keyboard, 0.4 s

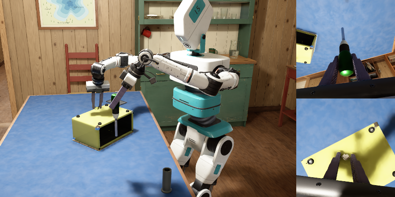R -300 638 1698, -12 96 26, 95 3 32, 30. L -149 463 1261, -55 84 4, -8 0 -100, 38. Base. Camera 829, 0 33 95, 100 -1 0

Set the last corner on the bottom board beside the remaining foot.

R> d23 r7 s36 k24 e7 x5 L> x37
